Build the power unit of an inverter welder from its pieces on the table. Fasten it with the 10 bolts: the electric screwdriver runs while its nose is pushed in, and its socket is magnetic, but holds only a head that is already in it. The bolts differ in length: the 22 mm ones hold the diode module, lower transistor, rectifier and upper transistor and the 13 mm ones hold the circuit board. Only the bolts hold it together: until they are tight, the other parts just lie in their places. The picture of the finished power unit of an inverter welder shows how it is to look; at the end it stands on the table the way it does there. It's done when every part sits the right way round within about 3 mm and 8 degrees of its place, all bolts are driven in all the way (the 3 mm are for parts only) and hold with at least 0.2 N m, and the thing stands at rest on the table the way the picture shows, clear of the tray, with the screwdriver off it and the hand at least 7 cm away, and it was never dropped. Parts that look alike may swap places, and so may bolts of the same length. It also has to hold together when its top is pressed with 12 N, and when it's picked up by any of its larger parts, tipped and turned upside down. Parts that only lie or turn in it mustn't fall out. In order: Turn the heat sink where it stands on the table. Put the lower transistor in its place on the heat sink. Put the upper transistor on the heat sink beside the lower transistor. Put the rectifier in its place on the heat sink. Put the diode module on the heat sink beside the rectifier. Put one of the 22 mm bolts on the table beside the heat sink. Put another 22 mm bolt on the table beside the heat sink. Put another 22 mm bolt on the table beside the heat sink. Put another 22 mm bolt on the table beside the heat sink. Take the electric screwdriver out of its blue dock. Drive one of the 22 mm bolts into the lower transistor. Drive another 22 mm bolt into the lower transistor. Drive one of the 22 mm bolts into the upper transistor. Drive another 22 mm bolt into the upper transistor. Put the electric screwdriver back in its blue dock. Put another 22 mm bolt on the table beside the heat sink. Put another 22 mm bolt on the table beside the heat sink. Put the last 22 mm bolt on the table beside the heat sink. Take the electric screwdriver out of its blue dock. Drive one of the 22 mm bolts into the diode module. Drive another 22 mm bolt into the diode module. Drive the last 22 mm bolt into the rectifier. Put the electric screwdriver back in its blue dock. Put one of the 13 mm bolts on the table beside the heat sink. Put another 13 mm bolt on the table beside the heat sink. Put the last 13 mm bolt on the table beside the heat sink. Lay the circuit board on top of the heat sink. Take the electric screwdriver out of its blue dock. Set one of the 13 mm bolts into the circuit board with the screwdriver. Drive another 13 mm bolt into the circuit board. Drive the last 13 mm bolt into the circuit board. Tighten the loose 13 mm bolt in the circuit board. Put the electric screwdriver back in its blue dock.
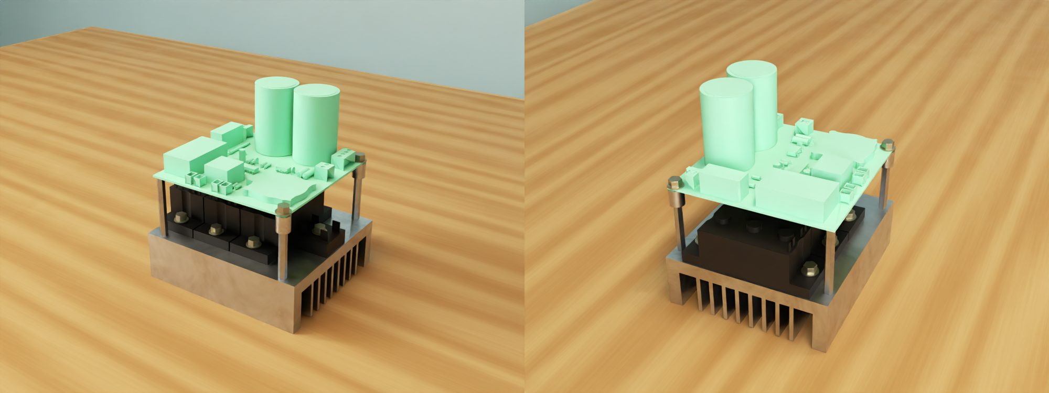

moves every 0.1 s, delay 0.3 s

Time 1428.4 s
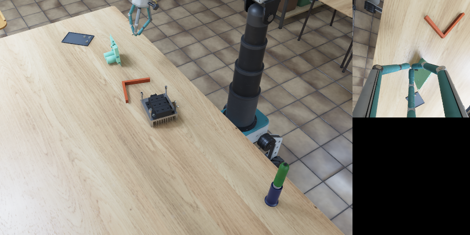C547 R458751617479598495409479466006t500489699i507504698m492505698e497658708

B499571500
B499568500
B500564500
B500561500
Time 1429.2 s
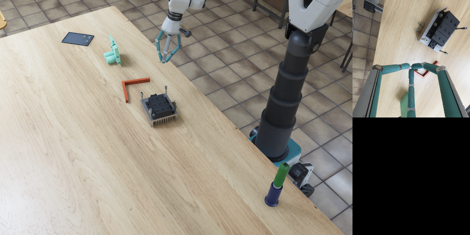C547 R491751566478597495409478466006t500489699i507504698m492505698e531657658

B499542500
Rm503498499 B500536500
B500530500
R499500503 B500523500
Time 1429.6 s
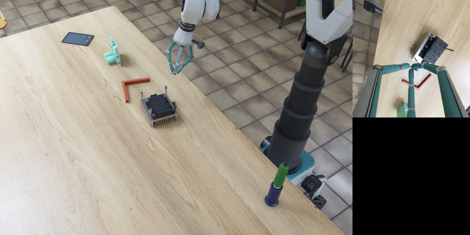C547 R503751548478598495409478466006t500489699i507504698m492505698e543658639

B500518500
B500513500
B500507500
hold
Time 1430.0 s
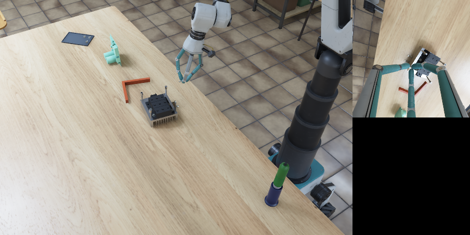C547 R511751535478597495409478466006t500489699i507504698m492505698e551657628

hold
hold
hold
hold
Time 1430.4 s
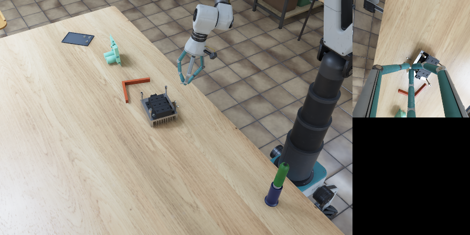C547 R512751534478598495409478466006t500489699i507504698m492505698e552657625

hold
hold
Ri497497499
hold
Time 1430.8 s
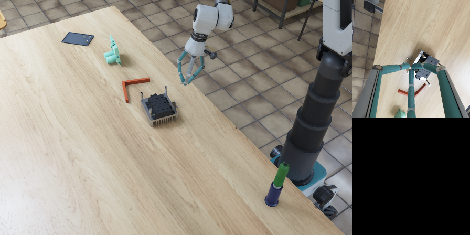C547 R512751533478598495409478466006t500489699i507504698m492505698e552658624

hold
Ri497498499
hold
hold
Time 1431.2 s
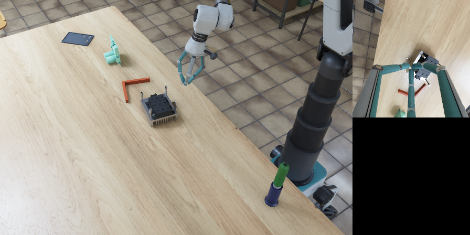C547 R513751533478598495409478466006t500489699i507504698m492505698e552658624

hold
R501503499
R501509498
R500519497
R499527495
R499535494
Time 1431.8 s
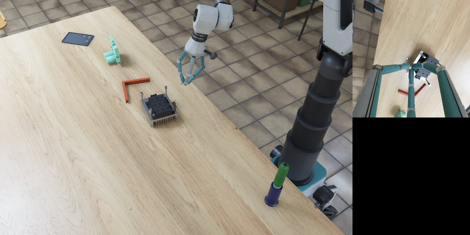C547 R512752533478598495409478466006t500489699i507504699m492505698e552658624

R499540494
R499540494
R498535495
R500527496500500501500
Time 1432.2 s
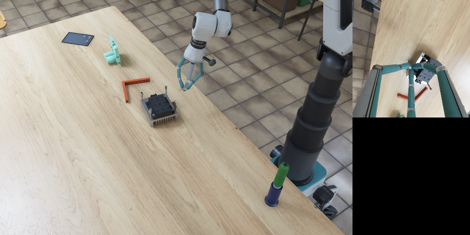C547 R512760532479598495409478466006t500489699i507504699m492505698e552663622

R500518497
R501509498
Rt500503499
hold
